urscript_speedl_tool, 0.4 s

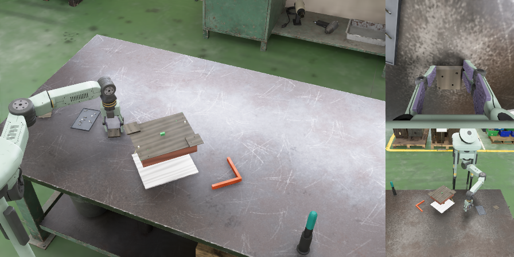R -390 1426 1515, 0 100 0, 99 0 11, 58. Base. Camera 1448, -1 69 73, 100 1 0

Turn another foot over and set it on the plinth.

speedl(in_tool([0.001, -0.001, -0.053, 0.00, 0.00, 0.00]), a=5)
rq_move(152)
set_base([0.000, 0.000, 0.000])
